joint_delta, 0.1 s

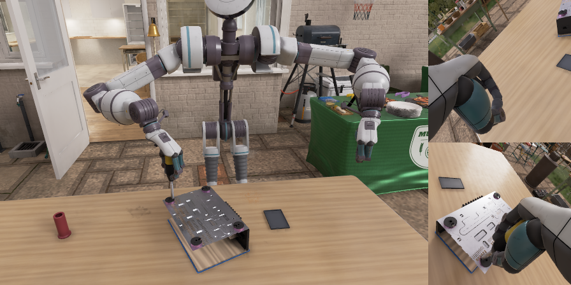R joints 29 65 -27 120 69 -63 -2, 549 -308 236, -4 -3 -100, 77 64 -5, 24, tips 20 35 152, 34 77 154, 8 80 154. L joints 60 81 -64 112 75 -44 8, 596 422 254, 0 0 -100, -91 42 0, 0, tips 24 -51 133, 28 -65 135, 9 -54 87. Torso joints 559. Base. Camera 1485 -258 782, -90 11 -42, 13 99 -1

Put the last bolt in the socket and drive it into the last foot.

R496505503503503503500485t503532488i498489497m500483492 Lt500499499i500501499m500500500 B500500500
